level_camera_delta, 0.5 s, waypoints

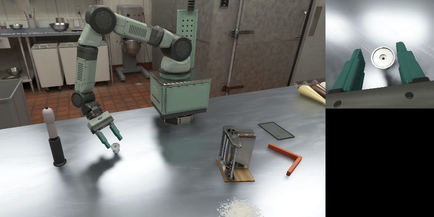R -197 528 757, 60 68 -42, -69 18 -70, 50. Camera 579, 1 44 90, 100 -1 0

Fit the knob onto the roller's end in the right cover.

R496470502500499501500
